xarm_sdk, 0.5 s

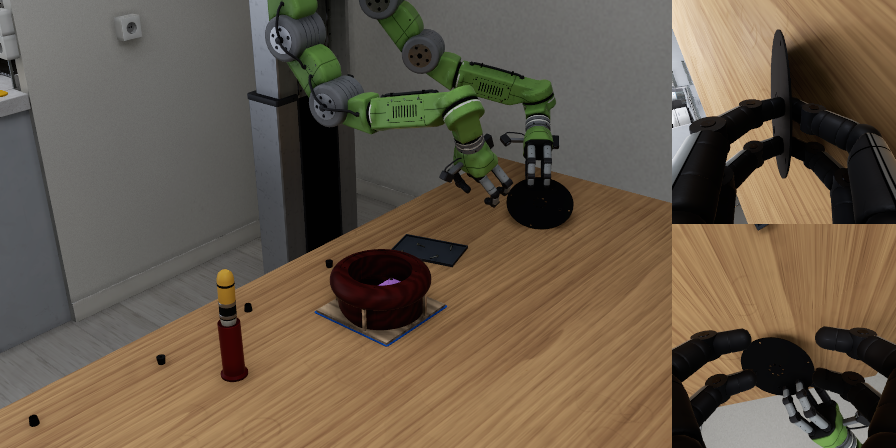R 478 -33 113, -5 44 -90, -98 14 13, 45, tips 18 -31 131, 18 30 131, -18 30 131, -18 -30 131. L 484 181 62, 46 -65 -61, -35 50 -79, 0, tips 18 6 144, 18 -5 143, -18 -5 143, -18 6 143. Base. Camera 1468 -1479 883, -64 64 -43, 72 69 -4
right.set_servo_cartesian([478.4, -32.9, 113.3, 171.9, 25.3, -101.6])
right.set_gripper_position(305)
right.move_thumb(18.1, -30.8, 131.1)
right.move_index(18.4, 30.4, 130.6)
right.move_middle(-18.4, 30.4, 130.7)
right.move_ring(-18.4, -30.3, 130.9)
left.set_servo_cartesian([484.4, 181.2, 62.1, -127.4, 0.0, -144.8])
left.set_gripper_position(0)
left.move_thumb(18.5, 6.4, 143.8)
left.move_index(18.4, -5.2, 143.3)
left.move_middle(-18.4, -5.3, 143.0)
left.move_ring(-18.4, 6.3, 143.2)
base.move(0.0, 0.0, 0.0)

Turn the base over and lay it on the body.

right.set_servo_cartesian([478.4, -32.4, 113.3, 171.7, 25.3, -101.7])
right.set_gripper_position(303)
right.move_thumb(18.1, -30.7, 131.1)
right.move_index(18.4, 30.1, 130.5)
right.move_middle(-18.4, 30.0, 130.6)
right.move_ring(-18.4, -30.0, 130.8)
left.set_servo_cartesian([485.5, 180.1, 65.1, -127.3, -0.1, -144.9])
left.move_thumb(18.5, -6.6, 136.9)
left.move_index(18.4, 15.7, 131.0)
left.move_middle(-18.4, 18.9, 127.8)
left.move_ring(-18.4, -14.6, 131.3)
base.move(0.0, -0.1, 0.0)
